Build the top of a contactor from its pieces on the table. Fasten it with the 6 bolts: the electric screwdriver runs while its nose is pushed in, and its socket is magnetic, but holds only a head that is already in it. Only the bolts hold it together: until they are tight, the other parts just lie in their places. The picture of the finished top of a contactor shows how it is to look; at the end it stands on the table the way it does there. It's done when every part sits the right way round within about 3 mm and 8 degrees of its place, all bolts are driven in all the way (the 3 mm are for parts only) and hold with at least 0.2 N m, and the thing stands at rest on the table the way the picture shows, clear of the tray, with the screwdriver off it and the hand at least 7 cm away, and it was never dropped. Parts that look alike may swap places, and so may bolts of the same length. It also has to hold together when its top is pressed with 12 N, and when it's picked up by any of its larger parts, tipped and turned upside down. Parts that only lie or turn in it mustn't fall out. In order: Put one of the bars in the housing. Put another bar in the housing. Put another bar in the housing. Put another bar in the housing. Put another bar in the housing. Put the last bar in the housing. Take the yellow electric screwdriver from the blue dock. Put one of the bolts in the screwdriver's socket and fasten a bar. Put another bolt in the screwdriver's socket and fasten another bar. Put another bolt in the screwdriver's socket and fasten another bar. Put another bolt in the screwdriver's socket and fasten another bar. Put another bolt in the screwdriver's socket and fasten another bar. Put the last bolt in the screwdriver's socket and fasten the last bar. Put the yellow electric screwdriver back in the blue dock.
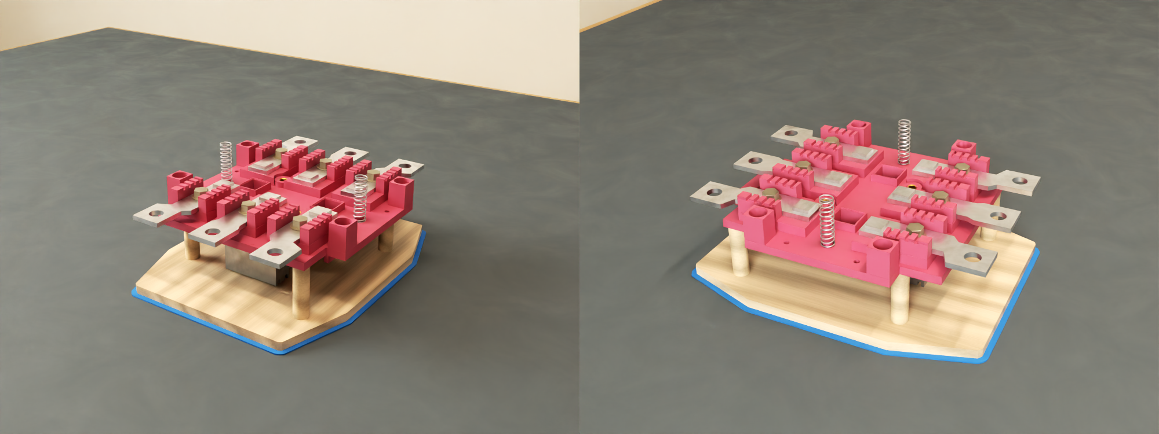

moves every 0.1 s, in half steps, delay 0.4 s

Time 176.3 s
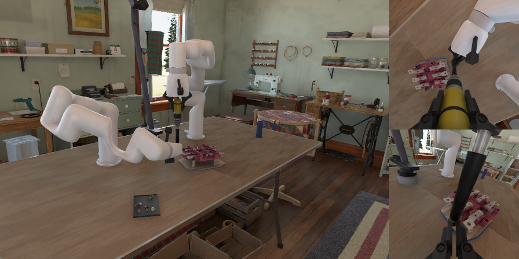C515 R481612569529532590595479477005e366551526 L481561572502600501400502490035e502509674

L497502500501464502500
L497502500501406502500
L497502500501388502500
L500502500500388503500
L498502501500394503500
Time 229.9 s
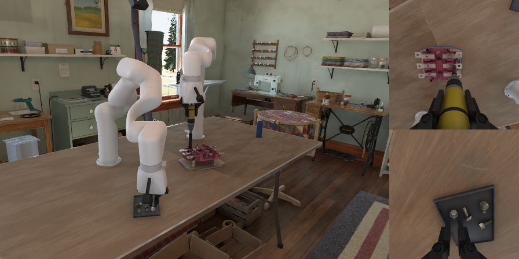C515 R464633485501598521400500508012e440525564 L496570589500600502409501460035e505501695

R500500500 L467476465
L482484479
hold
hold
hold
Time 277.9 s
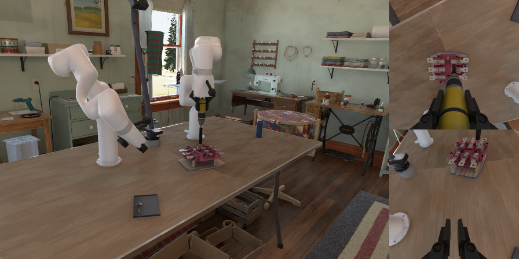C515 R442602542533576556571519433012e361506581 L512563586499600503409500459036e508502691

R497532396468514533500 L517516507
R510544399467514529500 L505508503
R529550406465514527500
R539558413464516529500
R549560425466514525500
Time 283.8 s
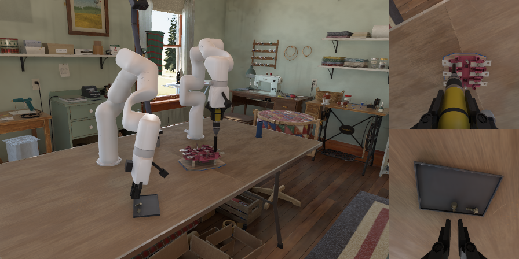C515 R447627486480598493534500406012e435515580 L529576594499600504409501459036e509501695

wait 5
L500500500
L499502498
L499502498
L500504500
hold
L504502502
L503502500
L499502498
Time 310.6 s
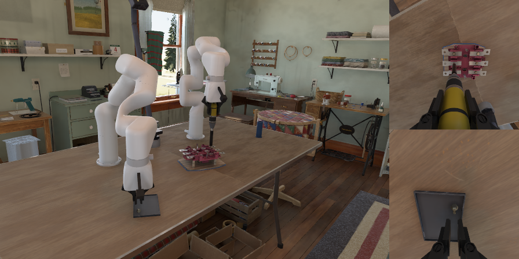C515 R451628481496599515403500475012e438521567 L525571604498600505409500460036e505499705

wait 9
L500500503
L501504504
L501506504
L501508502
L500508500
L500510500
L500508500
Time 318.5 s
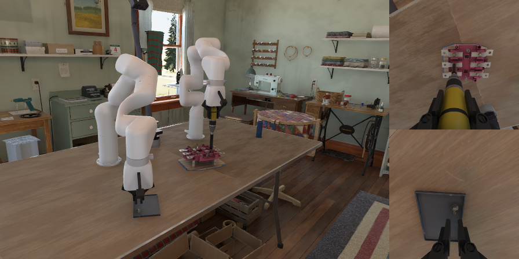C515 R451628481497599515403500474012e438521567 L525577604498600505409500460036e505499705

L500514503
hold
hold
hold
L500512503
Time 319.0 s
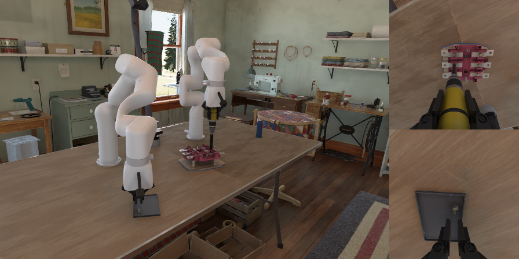C515 R451628481497599515403500474012e438521567 L525578604498600505409500460036e505499704

L500512503
L500514503
hold
hold
hold
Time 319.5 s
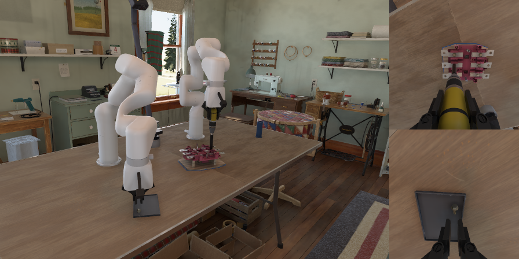C515 R451628481497599515403500474012e438521567 L525578604498600505409500460036e505499704

L498512501
L498512501
hold
L500512503
L500514503
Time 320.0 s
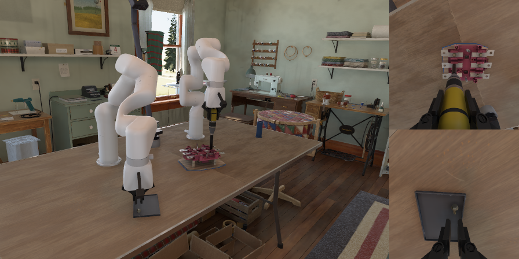C515 R451628481497599515403500474012e438521567 L525578604498600505409500460036e505499704

hold
hold
hold
hold
hold
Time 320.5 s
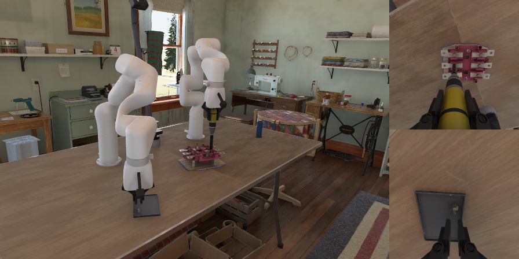C515 R451628481497599515403500474012e438521567 L525579604498600505409500460036e505499704

hold
hold
hold
hold
hold
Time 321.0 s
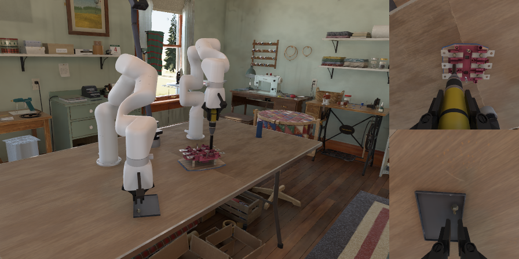C515 R451628481497599515403500474012e438521567 L525579604498600505409500459036e505499704

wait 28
R500502500498500501500 L498506501
R498506501 L498502501
R498512501500498500500 L498496501
R500516500500496500500 L498488501
R500516500 L495476497
R500514500500498500500 L485462489
R496516498 L466448474
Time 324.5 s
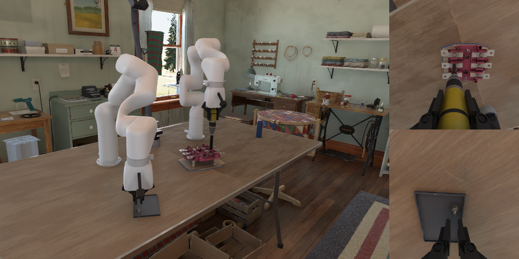C515 R451629481496599514403500474012e438521567 L525578604498600505409500460036e505499704

R500516500500498500500 L450452464
R500514500 L434454451
R500510500 L425460444
R500508500 L421472439
R503506500 L421476439
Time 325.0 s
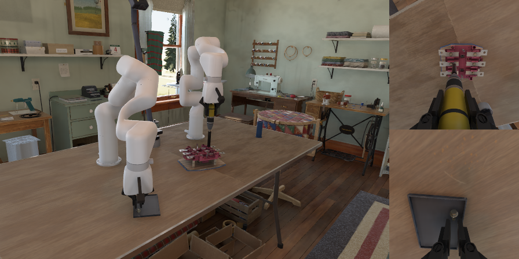C515 R450633481496599514404500472012e439523566 L520571601498600505409500459036e505499703

L421480439
R500502500500500500488 L423480439
R497500500 L423482439
L429480445
L445482461
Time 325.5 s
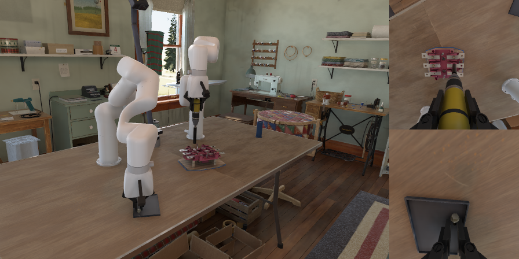C515 R451635481496599514404500471012e440524565 L500563586498600506409500460036e508502691

L465486475
L484492488
hold
hold
hold
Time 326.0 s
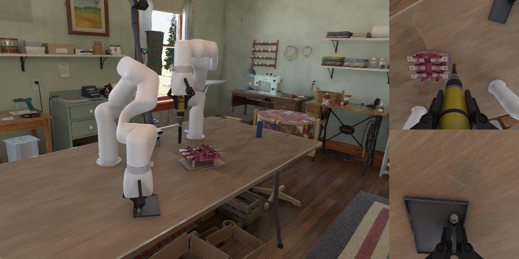C515 R451635481496599514404500471005e440524565 L483559573498600505409500460036e506510673

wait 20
R500498500
R500492500
R497482503502498499500
R490472506503494497500
R475462511505486493500
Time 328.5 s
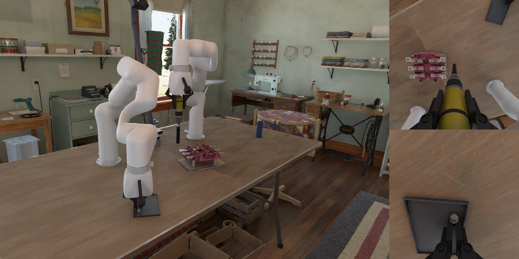C515 R451635481496599514404500471005e440524565 L482559572498600505409500460036e506511672

R456452517508478488500
R437448523512468484500
R425444533516460478500
R423444543515456474500
R423446548513456473500
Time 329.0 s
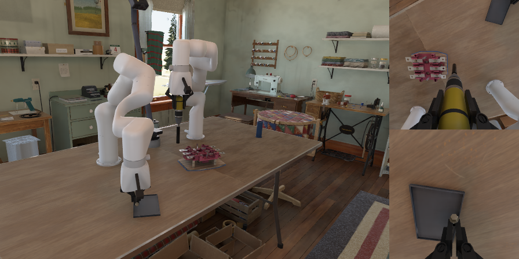C515 R447629483498599516407504464005e436520566 L482559572498600505409500460036e506511671

R426450559513454473500
R432452565512456471500
R435454575511456470500
R446458581509458468500
R458464589508458467500
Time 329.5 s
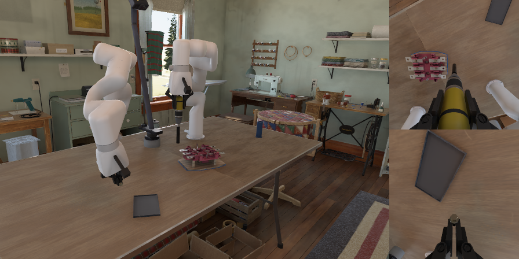C515 R428615493511595529429528435005e417507569 L482559572498600505409500460036e506511672

R469468593507458465500
R488476596505460464500e393504556
R504482600504460462500
R524490601503462460500
R541494599501462459500
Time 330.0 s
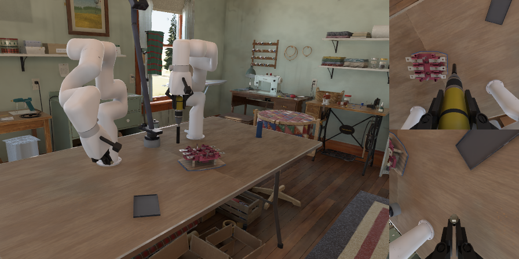C515 R414604514524587542471548417005e391500580 L482558572498600505409500460036e506511672

R554500593499464459500
R565506584499466459500
R576512572499468456500
R584516563498468454500
R589518550493472453500
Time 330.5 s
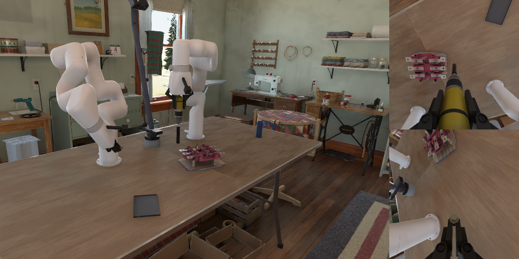C515 R419600540536576554519551416005e366503594 L482559572498600505409500460036e506511672

R597520545492474451500
R597522532493478453500e522498422
R599524525492478454500
R598522515491480453500
R596518510488482452500e531522402
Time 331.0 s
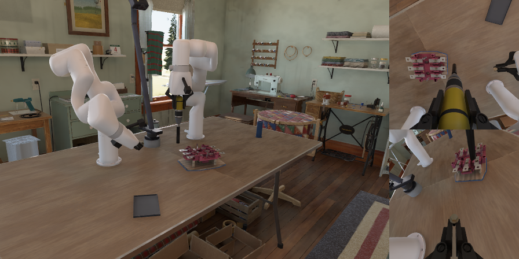C515 R440604557546561565560532427005e359506590 L482558572498600505409500460036e506511672

R592516508489486457500
R583518510490490464500
R568516515493494474500
R553510518494498484500
R534504518496500493500
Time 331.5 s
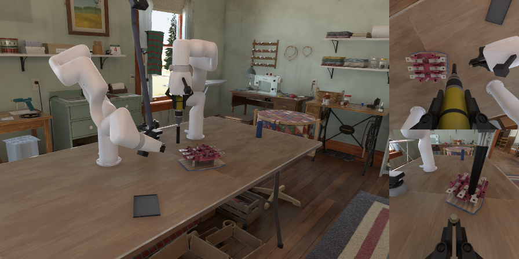C515 R465609563554543572581496441005e369507566 L482559572498600505409500460036e506511672

R522500516
R509500508e507496502
hold
hold
hold
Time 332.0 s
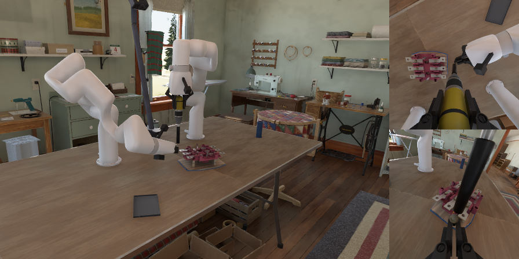C515 R479612568558536573582480446005e370518548 L482558572498600505409500460036e506511672

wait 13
L500500500
L502504499
L502508499
L502510499
L500510500
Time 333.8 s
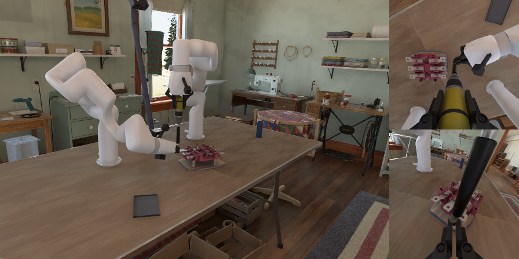C515 R480611569558537573581480446005e371517548 L482559572498600505409500460036e506511672

L500506500
L497506503
L494506505
L492504507
R500496500 L492504507500502500500
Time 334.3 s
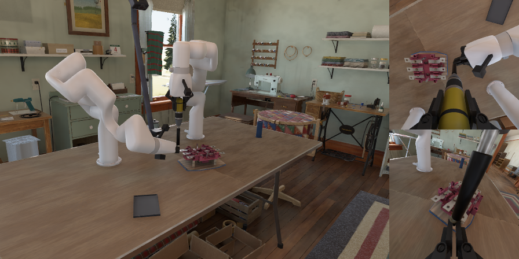C515 R480612569558537573581480446005e371517548 L482561572498600505409500460036e506511672

L493502504500534500500
L494502502502576499500
L496502501501602502500
L498502501501612502500e513504494
L497502503501612502500
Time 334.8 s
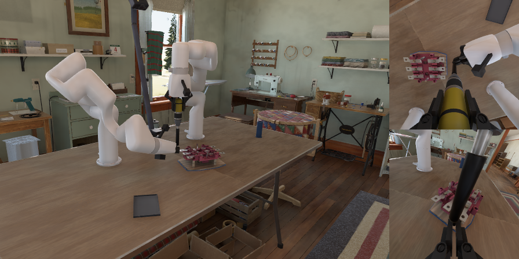C515 R480612569558537573581480446005e371517548 L481561573498600504408500460036e506510673

L496502501501610502500
L498500501503540503500
L500502500503448503500
L500502500503400503500
L500500500503388503500
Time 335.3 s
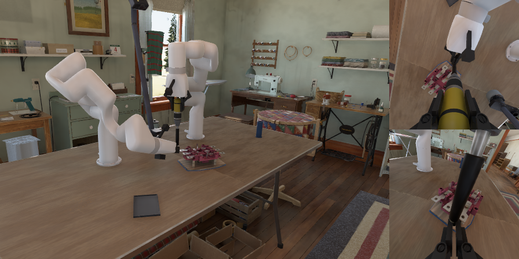C515 R480612569558537573582480446005e371517548 L480561573504600503410502544036e507510672

L500500500503388503500
L500500503503392503500
R500498500504500505500 L500500503501410502500
R500498500508500512500 L500502503501434502500
R497500500510500518500 L502502499503492503500
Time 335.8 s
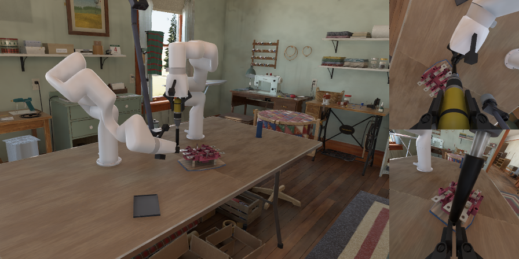C515 R480612569558537573582480446005e371517548 L481561573502600504401501511036e507511672

R497498500511500519500 L502502499503550503500
R497498500510502518500 L502502499501546502500
R499498498509500513500 L503500497501498502500
R499500498505500509500 L503500497501480502500
hold
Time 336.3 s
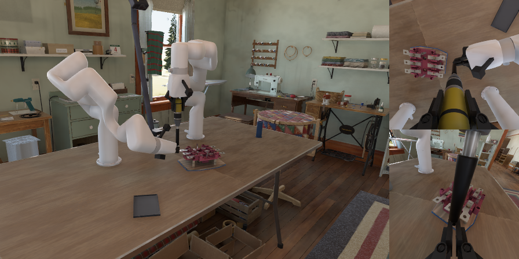C515 R480612570555538575583488445005e373516549 L481561573498600504414501449036e506510673

hold
L501498502
hold
hold
hold
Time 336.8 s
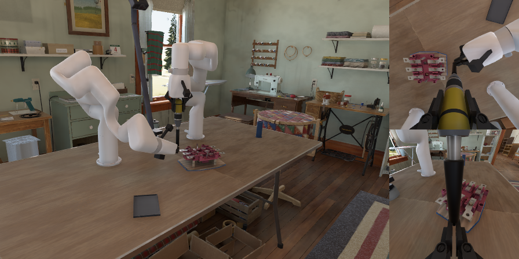C515 R479612569551539577583500445005e376514550 L481562572498600504409500460036e506510672

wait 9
R500500500500500500514
hold
hold
R500500500
hold
hold
hold
hold
hold
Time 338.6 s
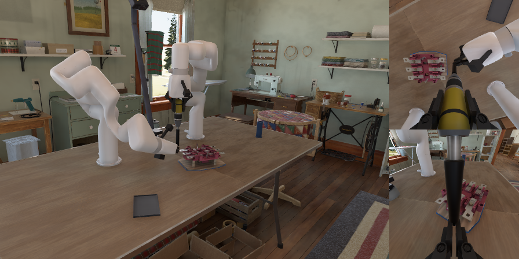C515 R479612570551539577583500445005e376514550 L481562572498600505408500460036e506510673

hold
R499500498
R496498495
R492494491501500502500
R487490482500502506500
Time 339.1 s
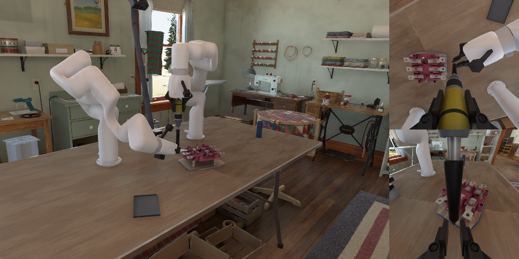C515 R479612569551539577583500444020e376514550 L481562572498600505408501460036e506510672

R481484475496506514500 L505494506
R474478470493510525500e519450579 L514486517
R471474470492514536520 L528476529
R470476478491518545500e519454608 L542468545
R470478487489522549500 L554464559
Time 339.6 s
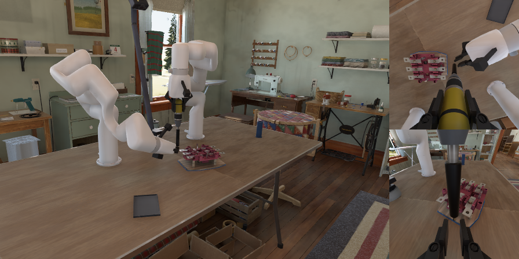C515 R477610567551541576582502443020e375513551 L481562573498600505408501460036e506510672

R469478492485526550500 L567460571
R472472490484530548500 L573464577
R472472492481532548500 L573474577
R469468492477538549500 L571488579
R466466495475542548500 L568504576
